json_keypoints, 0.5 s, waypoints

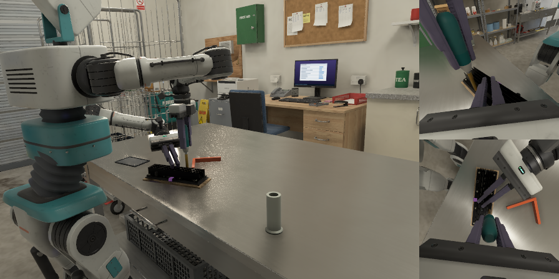R 432 -158 145, 0 -1 -100, 98 18 0, 30. L 397 -122 67, -45 -77 -46, -86 51 0, 12. Base. Camera -490 -983 472, 77 59 -25, 60 -80 -6
{"right": {"points": [431.6, -156.9, 265.0, 407.4, -162.0, 144.9, 456.9, -153.1, 145.1]}, "left": {"points": [450.9, -30.3, 122.0, 382.9, -114.1, 67.2, 410.3, -130.3, 67.3]}, "base": [0.0, 0.0, 0.000]}

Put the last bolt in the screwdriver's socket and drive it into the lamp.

{"right": {"points": [431.0, -156.8, 257.9, 421.5, -158.7, 137.8, 441.2, -155.3, 137.9]}, "left": {"points": [450.8, -29.1, 118.5, 383.6, -112.7, 62.4, 411.0, -128.7, 62.4]}}
